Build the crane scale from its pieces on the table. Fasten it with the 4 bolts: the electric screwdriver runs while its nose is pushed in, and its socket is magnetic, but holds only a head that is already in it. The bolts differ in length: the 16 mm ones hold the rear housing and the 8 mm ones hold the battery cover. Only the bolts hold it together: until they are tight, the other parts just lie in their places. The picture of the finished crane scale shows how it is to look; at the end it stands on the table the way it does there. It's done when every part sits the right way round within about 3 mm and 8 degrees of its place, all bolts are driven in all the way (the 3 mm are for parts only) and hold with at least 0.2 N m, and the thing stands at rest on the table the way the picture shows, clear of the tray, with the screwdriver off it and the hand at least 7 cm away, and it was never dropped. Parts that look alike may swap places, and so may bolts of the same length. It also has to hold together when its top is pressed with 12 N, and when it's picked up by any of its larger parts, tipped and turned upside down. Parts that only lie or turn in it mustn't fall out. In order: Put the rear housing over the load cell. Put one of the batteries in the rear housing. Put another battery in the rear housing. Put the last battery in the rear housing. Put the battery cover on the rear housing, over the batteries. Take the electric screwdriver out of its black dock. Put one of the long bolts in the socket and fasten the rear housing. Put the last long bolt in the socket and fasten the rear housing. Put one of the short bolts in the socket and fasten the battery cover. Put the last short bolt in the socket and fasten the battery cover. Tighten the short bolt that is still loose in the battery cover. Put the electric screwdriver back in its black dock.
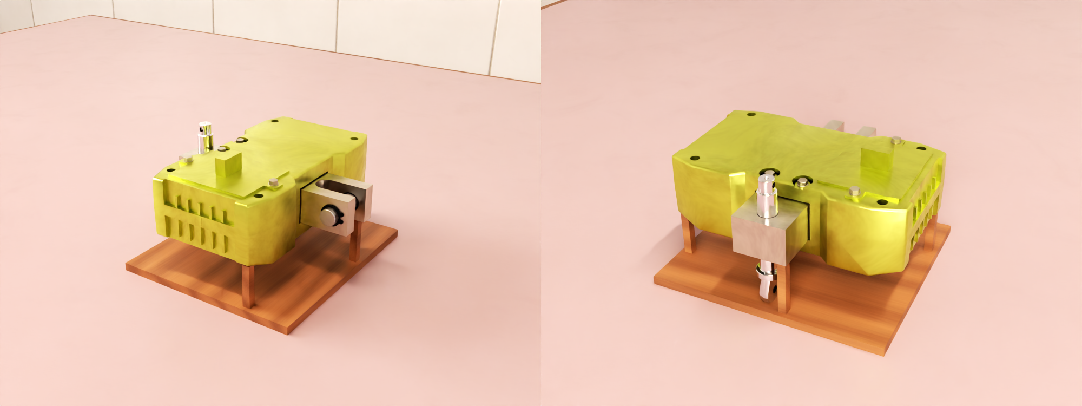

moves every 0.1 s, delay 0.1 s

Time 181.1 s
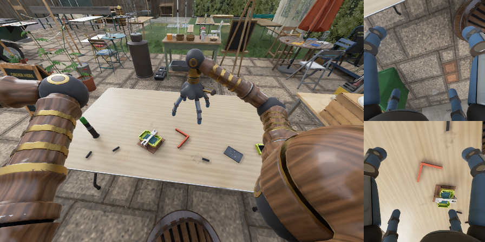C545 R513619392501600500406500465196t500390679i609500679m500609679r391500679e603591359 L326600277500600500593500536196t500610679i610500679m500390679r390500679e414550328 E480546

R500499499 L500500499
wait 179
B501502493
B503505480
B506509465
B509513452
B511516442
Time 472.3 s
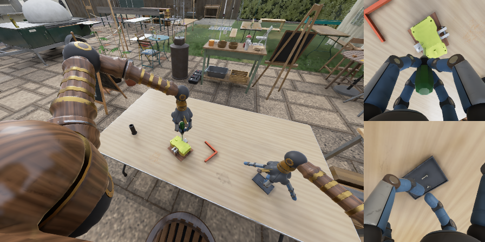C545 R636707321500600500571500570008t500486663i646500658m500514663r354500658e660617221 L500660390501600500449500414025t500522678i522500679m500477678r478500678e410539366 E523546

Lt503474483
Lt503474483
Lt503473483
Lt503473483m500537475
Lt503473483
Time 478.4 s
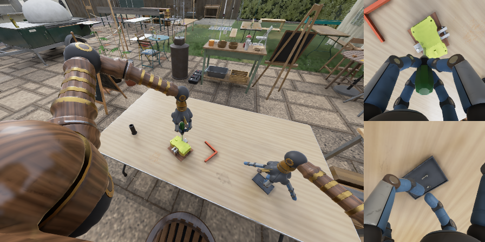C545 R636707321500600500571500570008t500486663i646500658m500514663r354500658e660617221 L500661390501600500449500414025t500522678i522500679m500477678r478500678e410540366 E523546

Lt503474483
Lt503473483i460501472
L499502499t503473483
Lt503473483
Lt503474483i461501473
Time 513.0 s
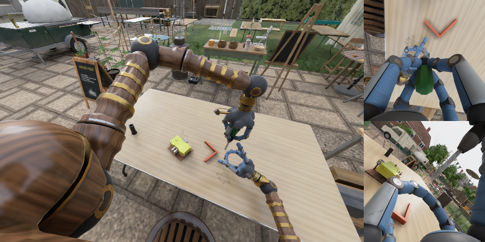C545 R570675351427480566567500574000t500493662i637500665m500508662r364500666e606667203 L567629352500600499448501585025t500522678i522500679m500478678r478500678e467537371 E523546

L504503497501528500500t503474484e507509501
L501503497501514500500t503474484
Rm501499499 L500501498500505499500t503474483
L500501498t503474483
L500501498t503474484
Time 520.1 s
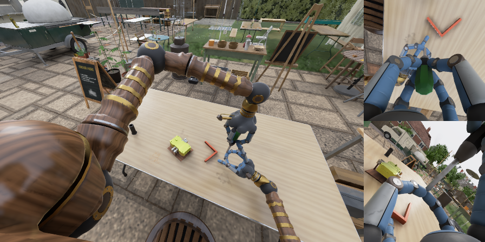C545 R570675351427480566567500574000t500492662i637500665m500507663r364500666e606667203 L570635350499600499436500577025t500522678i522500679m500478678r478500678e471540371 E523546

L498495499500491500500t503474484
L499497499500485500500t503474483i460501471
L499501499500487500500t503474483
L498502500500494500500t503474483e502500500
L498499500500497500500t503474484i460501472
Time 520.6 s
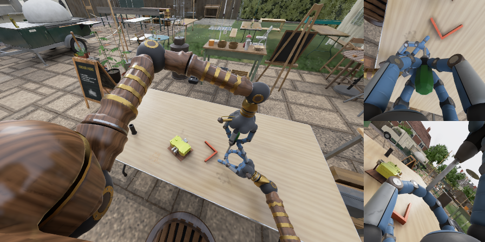C545 R570675351427480566567500574000t500492662i637500665m500507663r364500666e606667203 L570634350500600499423500564025t500522678i522500679m500477678r478500678e471539371 E523546

L498496499500497500500t503474484
L498496498500491500500t503474484
L498497499500485500500t503474483i460501471
L498501499500487500500t503474483e501499499
L499503500500494500500t503474483
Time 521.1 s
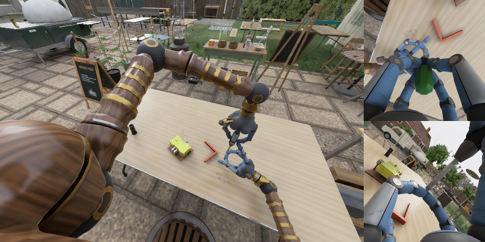C545 R570675351427480566567500574000t500492662i637500665m500507663r364500666e605667203 L570634350500600499415500552025t500522678i522500679m500477678r478500678e471538370 E523546

L499502500500498500500t503474484i460501472
Lt503474484
L498498499t503474484
L498496500t503474484
L498494500t503474483
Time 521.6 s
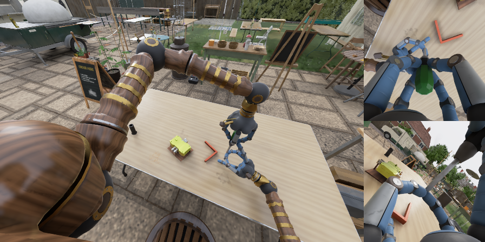C545 R570675351427480566567500574000t500492662i637500665m500507663r364500666e606667203 L570635350500600499412500547025t500522678i522500679m500478678r478500678e471537370 E523546

L498493500t503474483i460501471
L498491500t503474483
L498490500t502474483
L497490501t502474483
Rt500502499 L496490501t502474483e497494499
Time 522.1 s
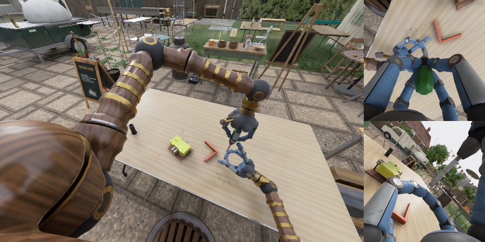C545 R570675351427480566567500574000t500492662i637500665m500507663r364500666e606667203 L569631350500600499412500547025t500522678i522500679m500477678r478500678e470536370 E523546

L493490502t502474483
L489491503t502474483
L486493504t502474483
L485494504t502474483
L490496503t502474483
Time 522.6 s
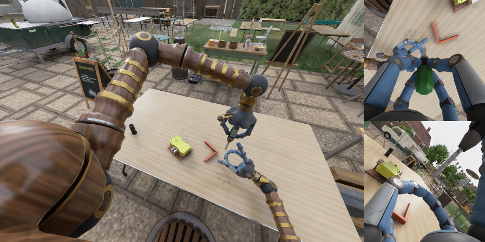C545 R570675351427480566567500574000t500492663i637500665m500508663r364500666e606667203 L565628352500600499412500547025t500522678i522500679m500477678r478500678e465533370 E523546

Lt502474483
Lt502474483
Lt502474483
Lt502474483
Lt502474483
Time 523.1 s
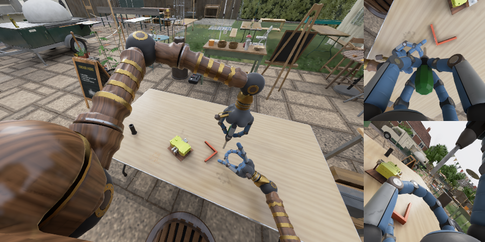C545 R570675351427480566567500574000t500493663i637500665m500508663r364500666e606667203 L563627353500600499412500547025t500522678i522500679m500477678r478500678e463533370 E523546

Lt502474483
Rm500500499 Lt502474483
Lt502474483
Lt502474484
Rt500501499 Lt502474484
Lt502474483
Rm499499500 Lt502474483
Lt502474483
Lt502474484
Lt502474484
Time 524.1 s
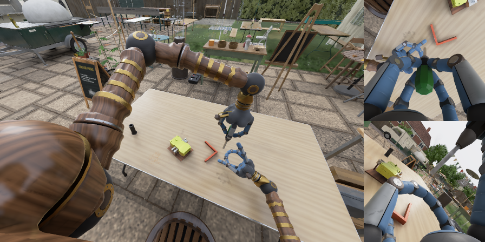C545 R570675351427480566567500574000t500493662i637500665m500508663r364500666e606667203 L563627353500600499412500547025t500522678i522500679m500477678r478500678e463533370 E523546

Lt502474484
Lt502474483
Lt502474483
Rm500499500 Lt502474484
Lt502474484m500537474
Lt502474484
L499499499500507500500t502474483
L503502498500524500500t502474483e505508502
L507504497500538499500t502474483
L508504496500544499500t502474484e510515503
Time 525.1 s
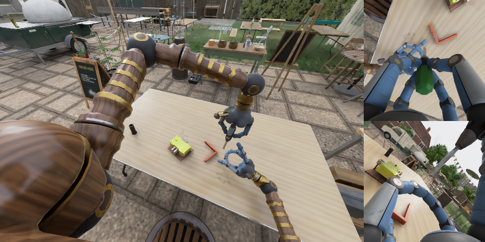C545 R570675351427480566567500574000t500493662i637500665m500508663r364500666e606667203 L564628353499600498421500561025t500522678i522500679m500478678r478500678e464534370 E523546

L507504496500543500500t502474484
L506503496501539500500t502474484e511512501
L505503495500530500500t502474483
R499499499 L503501496500517500500t502474483
L501501497500506499500t502474484
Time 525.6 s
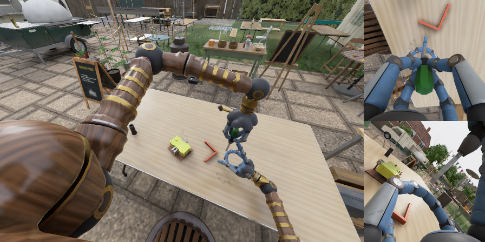C545 R570675351427480566567500574000t500493662i637500665m500508663r364500666e605667203 L568631351498600499482501598025t500522678i522500679m500478678r478500678e469542372 E523546

L500501498t502474484
L500501498t502474484
L501501497t502474483
L500501497t502474483
Lt502474484
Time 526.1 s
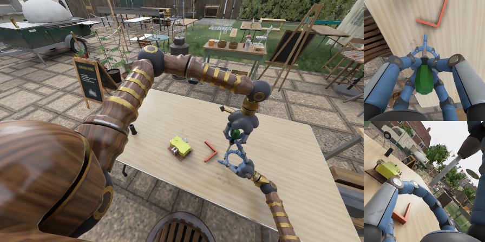C545 R570675351427480566567500574000t500493662i637500665m500508663r364500666e606667203 L570633350499600499488501599025t500522678i522500679m500478678r478500678e470544372 E523546

Lt502474484
Lt502474484
Rm501499499 Lt502474484
Lt502474483
Lt502474483
Lt502474484
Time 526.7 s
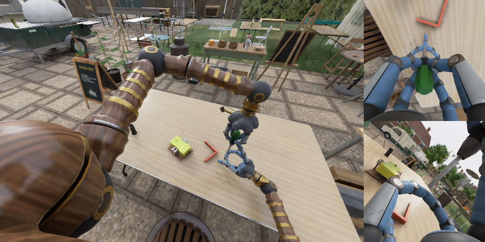C545 R570675351427480566567500574000t500493662i637500665m500508663r364500666e605667203 L570633350499600499487501599025t500522678i522500679m500478678r478500678e470544372 E523546

Lt502474484
L499498500500501500500t502474484
Lt502474483e503498499
Lt502474483
Lt502474484
Lt502474484
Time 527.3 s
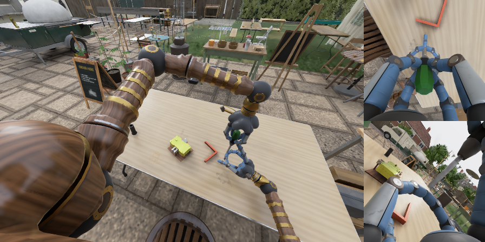C545 R570676351427480566567500574000t500493662i637500665m500508663r364500666e605667203 L570633350499600499488501599025t500522678i522500679m500478678r478500678e471543371 E523546

Lt502474484
Lt502474484
Lt502474484
Lt502474483
Rm500499500 Lt502474483i460500471
Lt502474484
Lt502474484
L498498499t502474484
Lt502474484
Lt502474484
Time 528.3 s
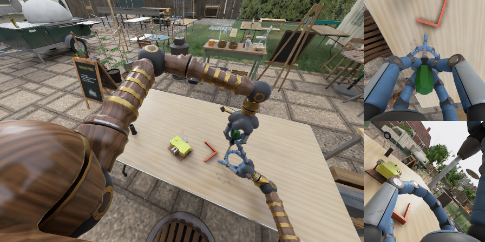C545 R570676351427480566567500574000t500493662i637500665m500508663r364500666e605667203 L570633350499600499488501599025t500522678i522500679m500477678r478500678e470543371 E523546

Lt502474484i460501471
Lt502474484
Lt502474484
Lt502474484
Lt502474484
Lt502474484
Lt502474484
Rm499499499 Lt502474484
Lt502474484
L499500500t502474484
L499501500t502474484
L499501500t502474484
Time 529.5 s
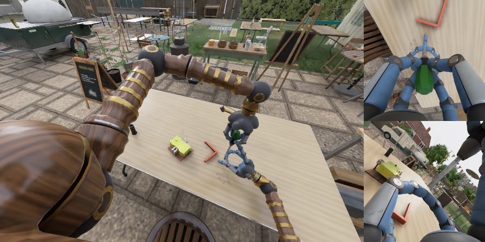C545 R570675351427480566567500574000t500493662i637500665m500508663r364500666e605667203 L570634351499600499488501599025t500522678i522500679m500477678r478500678e471543372 E523546

L499500500t502474484
L499500500t502474484
L498500499t502474484
Rm500499500 L498501499t502474484
Lt502474484
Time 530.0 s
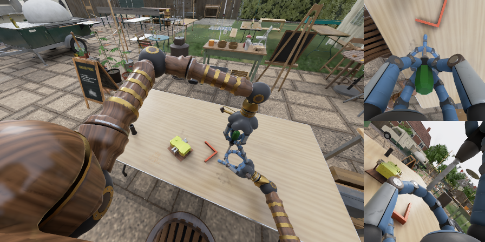C545 R570676351427480566567500574000t500493662i637500665m500508663r364500666e605667203 L570635351499600499488501599025t500522678i522500679m500477678r478500678e471544372 E523546

L499500500t502474484
L499500500t502474484
Rm501499499 L499501500t502474483
Lt502474484
L498498499501499500500t502474484i460501472
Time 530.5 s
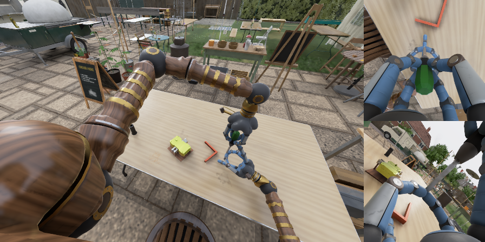C545 R570676351427480566567500574000t500493662i637500665m499508663r364500666e605667203 L570636351499600499488501599025t500522678i522500679m500478678r478500678e471545372 E523546

L498496499501495500500t502474484
L498496499500488500500t502474484i460501471
L498498499500484500500t502474484e501497499
L499501499500489500500t502474484
L500501499500495500500t502474484
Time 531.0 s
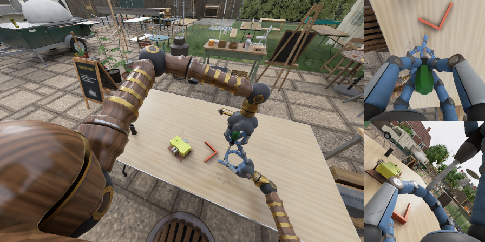C545 R570675351427480566567500574000t500493662i637500665m500508663r364500666e605667203 L570635351499600499471500596025t500522678i522500679m500478678r478500678e471543371 E523546

L499498499t502474484
L498495499500496499500t502474483
L498496499500488499500t502474484
L498498499500484500500t502474484e501497499
L499501499500489500500t502474484
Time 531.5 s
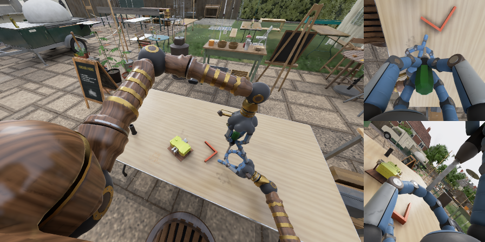C545 R570675351427480566567500574000t500493662i637500665m501508663r364500666e606667203 L570635351499600499458501591025t500522678i522500679m500478678r478500678e471543371 E523546

Rm499498499 L499502499500495500500t502474484
L498498499500498500500t502474483
L497495499500496500500t502474484
L497495500500489500500t502474484
L498498500500485500500t502474484
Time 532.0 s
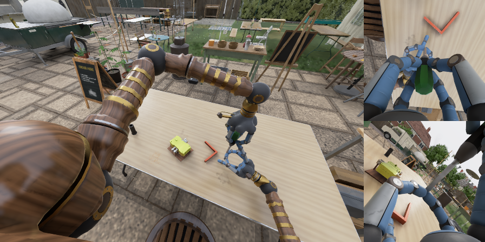C545 R570675351427480566567500574000t500492663i637500665m500508663r364500666e605667203 L570635350499600499447501585025t500522678i522500679m500478678r478500678e471542371 E523546

L499501500500489500500t502474484e501499499
L499502499500495500500t502474484
Rm501498499 L499498499500497499500t502474484
L499494499500495499500t502474483
L498495499500489500500t502474484
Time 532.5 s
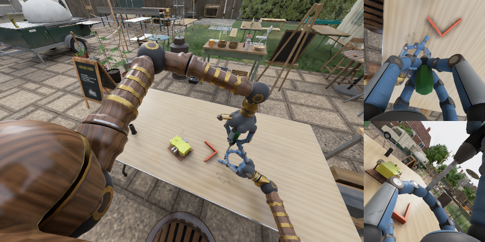C545 R570675351427480566567500574000t500493663i637500665m500508663r364500666e606667203 L570634351499600499434501575025t500522678i522500679m500477678r478500678e471540371 E523546

Rm500498498 L499498499500485500500t502474484
L499502499500489500500t502474484
L499502499500495500500t502474484
L499498499500498499500t502474484e501498500
L498495499500496499500t502474483
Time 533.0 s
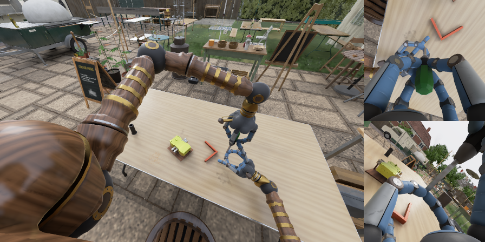C545 R570675351427480566567500574000t500492663i637500665m500508663r364500666e606667203 L570635350499600499422500563025t500522678i522500679m500477678r478500678e471540371 E523546

L498495499500488500500t502474484
Rm499498499 L498498499500484500500t502474484
L499501500500489500500t502474484
L499503500t502474484
L498502499500499499500t502474484
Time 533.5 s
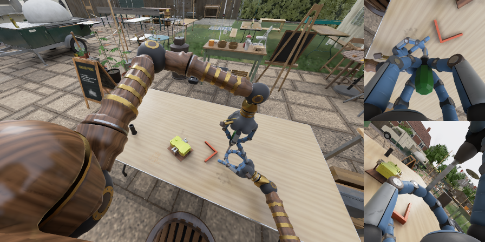C545 R570675351427480566567500574000t500493662i637500665m500508663r364500666e605667203 L570635350499600499412500548025t500522678i522500679m500477678r478500678e471539371 E523546

L498499499t502474484
L498496499t502474484e501498499
Rm501498498 L498494499t502474483
L498493499t502474484
L498491500t502474484
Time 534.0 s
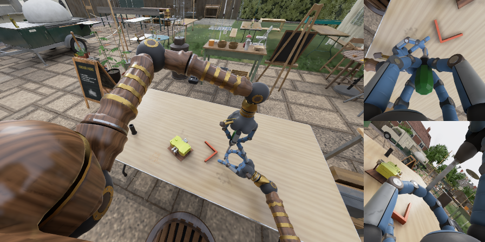C545 R570675351427480566567500574000t500493662i637500665m500508663r364500666e606667203 L570634350500600499412501547025t500522678i522500679m500477678r478500678e471538370 E523546

Rm499498499 L498490500t502474484
L497489501t502474484
L497489501t502474484
L495490501t502474484
Rm500498499 L492492502t502474484e496495499
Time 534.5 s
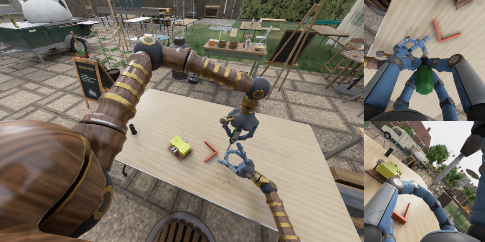C545 R570675351427480566567500574000t500493662i637500665m500508663r364500666e606667203 L569630351500600499412501547025t500522678i522500679m500478678r478500678e469536370 E523546

L489493503t502474484
L486493505t502474484
L486494505t502474484
Lt502474484
L497498500500500501500t502474484
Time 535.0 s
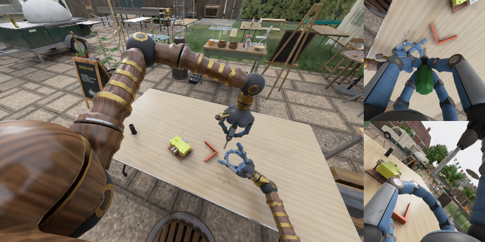C545 R570675351427480566567500574000t500493662i637500665m500507663r364500666e606667203 L564627353501600499412501547025t500522678i522500679m500478678r478500678e463533370 E523546

Lt502474484
Lt502474484
Lt502474484
Lt502474484
Lt502474484
Lt502474484
Lt502474484
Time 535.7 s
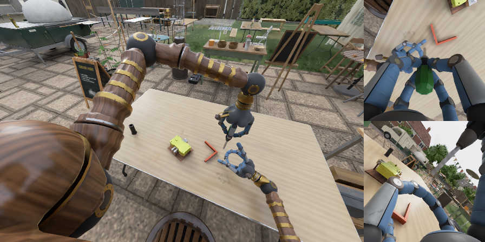C545 R570675351427480566567500574000t500493662i637500665m500507663r364500666e606667203 L564627353499600499412500547025t500522678i522500679m500478678r478500678e464533370 E523546

Lt502474484
Lt502474484
Lt502474484
Lt502474484
Lt502474484
Lt502474484i460500471
Lt502474484
Lt502474484
Lt502474484
Lt502474484
Lt502474484
Lt502474484
Lt502474484
Lt502474484
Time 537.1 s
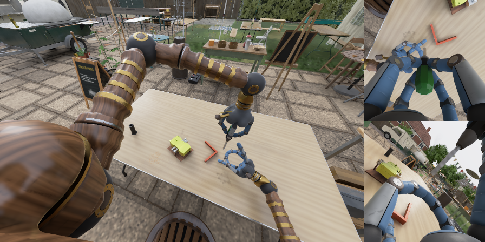C545 R570675351427480566567500574000t500493662i637500665m500507663r364500666e606667203 L564627353499600499412500547025t500522678i522500679m500477678r478500678e464533370 E523546

Lt502474484
Lt502474484
Lt502474484
Lt502474484m501537475
Lt502474484
Lt502474484i460501471
Lt502474483
R499499499501500499500t500501499m500497498r499500499 Lt502474484
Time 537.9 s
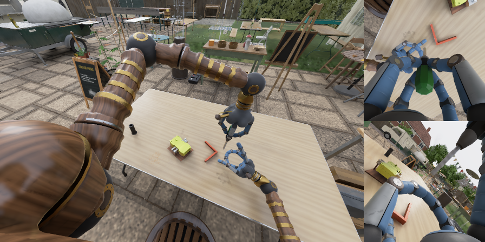C545 R570675351427480566567500574000t500493662i637500665m500507663r364500666e606667203 L564627353499600499412500547025t500522678i522500679m500477678r478500678e464533370 E523546

R503501497504501492500t500506496i499500501m500490492r501500500 L491502503500494499500t502474484i460500472
R508504494507503482500t500512490i495500504m500482483r504500503 L482506508500488499500t502474484e484499502
R514506489511503472500t500516486i492500505m500476476r508500505 L470510514500481500500t502474484
R519507485515502464500i492500505m500477478r508500505e524484485 L462512519500475500500t502474483i460500471e468498502
R522508484516499459500t500513489i492500505m500479481r508500505 L458514520500473500500t502474484m500537475
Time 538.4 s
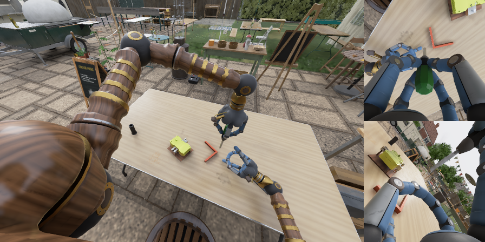C545 R575678348426494566565468570000t500495661i631500669m500506661r369500669e612663197 L555631358500600499404500526025t500522678i522500679m500477678r478500678e453533371 E523546

R522508484516497458500t500514487i492500505m500477478r508500505 L458513520500472500500t502474483e465498500
R522509484517494458500i491500505m500476477r509500505 L458514521500471500500t502474484
R522509484517491458500i492500504m500477478r509500504 L458513522500471500500t502474484e466498497
R521509485515488459500t500513489i493500503m500479481r508500504 L458514522500471500500t502474484
R521509485514485460500t500514487i495500502m500477478r506500503 L459515522500471500500t502474484e470501495
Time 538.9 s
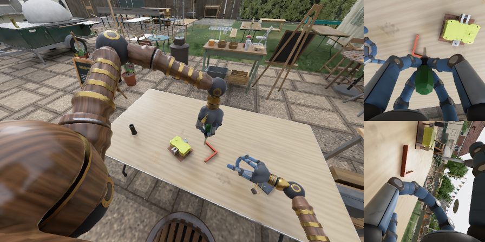C545 R587684341428528564516418554000t500495661i620500675m500506661r380500675e623655191 L535639369501600499403501478025t500522678i522500679m500477678r478500678e437532370 E523546

R521509485514482461500i496500502m500476477r503500501 L460516522500471500500t502474484
R521508485513479462500i496500502m500477478r503500501e534470503 L460515521500471500500t502474484e472502495
R520508485511477463500t500513489i496500502m500479481r503500501 L461513520500472500500t502474484
R520510485510475464500t500514487i499500500m500477478r501500500 L462512520500473500500t502474484e476502494
R520510485509472465500t500515486m500476477r499500500 L469510516500479500500t502474484
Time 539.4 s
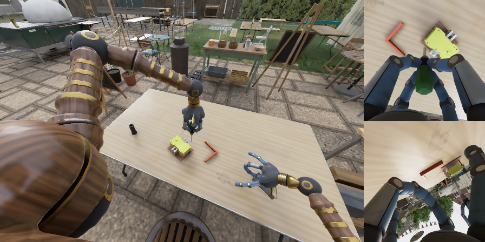C545 R599690332441562552440423522000t500495661i614500678m500506661r387500678e640640190 L514648381501600499429501430025t500522678i522500679m500477678r478500678e419532367 E523546

R520509485507470467500i502500499r498500499 L478508511500485500500t502474484
R520510484505469469500t500511490i507500497m500481482r492500497 L488508505500491500500t502474484
R520511484504467470500t500502496i517500491m500493493r481500490e530460521 L494508502t502474484
R520510485502464472500t500494501i526500484m500504500r477500487 L498505500t502474484
R520510485500463473500t500496502m500504502r477500484 L500501499t502474484
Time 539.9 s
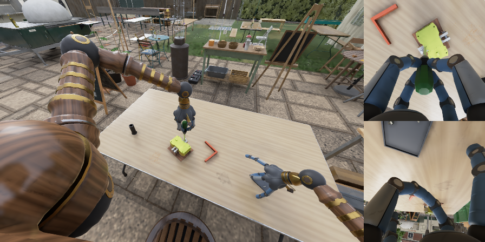C545 R611697323462586534410474466000t500495661i620500675m500505661r379500675e656620197 L504654386502600499449500414025t500522678i522500679m500477678r478500678e412534365 E523546

R520510486498462475500t500494503i515500489m500507503r485500489 L500500498t502474484
R520510485496462477500i509500493m500505502r490500492 L499499498t502474484
R520510486494462480500 Lt502474484
R519510486492464483500r499500499 Lt502474484
R515507489492470487500 Lt502474484
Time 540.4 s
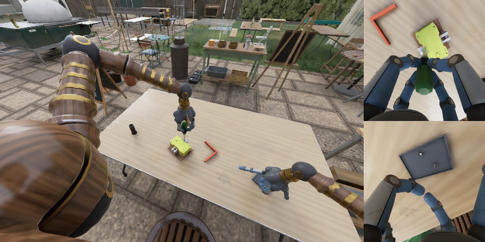C545 R623704314488599512452505412006t500487663i645500658m500512663r354500658e667599214 L504655386502600499449500414025t500522678i522500679m500477678r478500678e412535365 E523546

R510504491494479491500 Lt502474484
R505502495496489495500 Lt502474484
R501500497498496498500 L499498498t502474484
Lt502474484
Lt502474484
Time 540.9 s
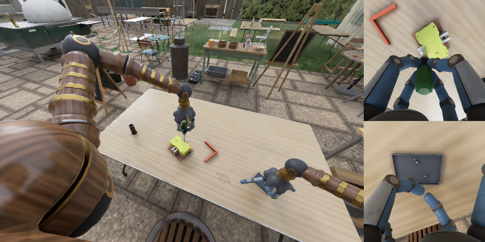C545 R629707310501600500486500401006t500487663i646500657m500513663r354500658e669591225 L504655386502600499449500414025t500522678i522500679m500477678r478500678e412535365 E523546

Lt502474484
Lt502474484
Lt502474484
Lt502474484
Lt502474484
Lt502474484
Lt502474484
Lt502474484
Lt502474484
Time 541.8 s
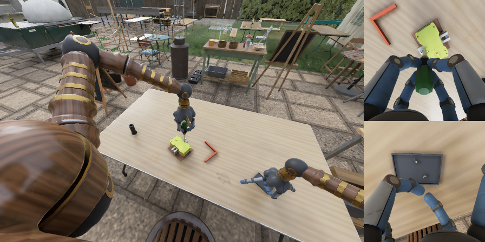C545 R629707310501600500486500401006t500487663i646500657m500513663r354500658e669591225 L504655386502600499449500414025t500522678i522500679m500477678r478500678e412535365 E523546

Lt502474484
Lt502474484
Lt502474484
Lt502474484
Lt502474484
Lt502474484
Lt502474484
Lt502474484
Lt502474484
Lt502474484
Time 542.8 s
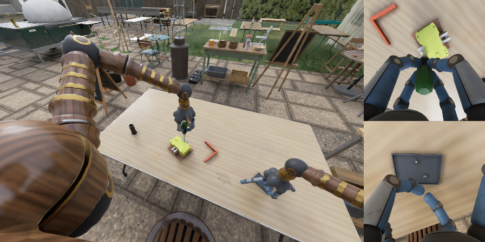C545 R629707310501600500486500401006t500487663i646500657m500513663r354500658e669591225 L504655386502600499449500414025t500522678i522500679m500477678r478500678e412535365 E523546

Lt502474484
L499499500t502474484
L499501500t502474484e505501502
L499502500t502474484
L500502499t502474484
L499501499t502474484
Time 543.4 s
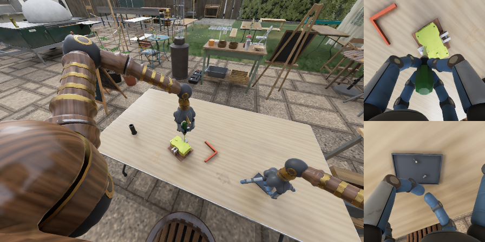C545 R629707310501600500486500401006t500487663i646500657m500513663r354500658e669591225 L504656386502600499449500414025t500522678i522500679m500477678r478500678e413535366 E523546

L499501499t502474484
L498501499t502474484
L499502499t502474484
L499503499500499500500t502474484
L499504499t502474483
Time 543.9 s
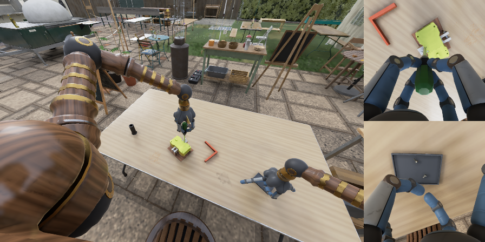C545 R629707310501600500486500401006t500487663i646500657m500513663r354500658e669591225 L504657386502600500449500414025t500522678i522500679m500477678r478500678e413536366 E523546

Lt502474484
Lt502474484
Lt502474484
Lt502474484
Lt502474484
